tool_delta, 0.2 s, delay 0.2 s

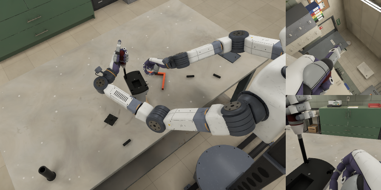R -41 951 819, -60 75 -27, -57 -16 81, 0, tips 18 41 106, 19 52 107, 6 44 68, -10 42 60, -21 40 55. L -97 778 813, 95 -19 27, 29 15 -94, 0, tips 68 -94 79, 22 -38 76, 5 -34 70, -11 -30 64, -29 -43 73. Base. Camera 1165, -5 81 58, 100 6 0

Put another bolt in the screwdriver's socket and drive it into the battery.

R500500500t500501500i500500499m500500500r500500499l500500500 L499500500500499500500t495498501i500500496m500498495r500498495l500500499
